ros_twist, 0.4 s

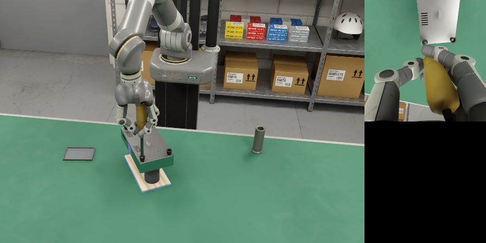R 705 -34 289, -4 8 -100, -40 91 9, 19, tips 0 -12 176, 30 1 174, 0 30 180, -30 1 173. Base. Camera 1739 199 1031, -82 -8 -56, -11 99 3

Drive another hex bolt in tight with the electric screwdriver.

twist: {linear: {x: 0.001, y: -0.001, z: -0.018}, angular: {x: 0.00, y: 0.00, z: 0.00}}
gripper: {position: 0.004}
thumb: {thumb_x: 0.000, thumb_y: 0.000, thumb_z: 0.000}
index: {index_x: 0.000, index_y: 0.000, index_z: 0.000}
middle: {middle_x: 0.000, middle_y: 0.000, middle_z: 0.000}
ring: {ring_x: 0.000, ring_y: 0.000, ring_z: 0.000}
cmd_vel: {linear: {x: 0.000, y: 0.000}, angular: {z: 0.000}}
